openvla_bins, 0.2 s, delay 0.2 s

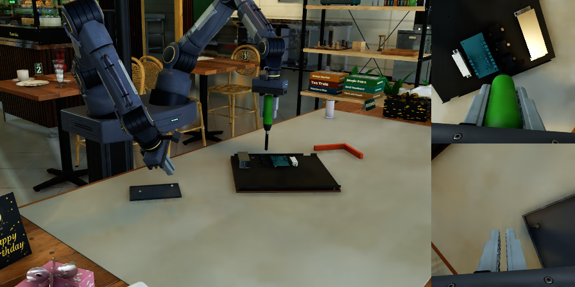R -140 80 1401, 34 64 69, -12 75 -65, 7. L 179 -101 1547, -2 96 29, -90 -15 42, 31. Base. Camera 546, 1 -95 -30

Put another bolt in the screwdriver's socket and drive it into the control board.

117 130 120 98 75 99 20 128 128 128 128 128 128 1 128 128 128
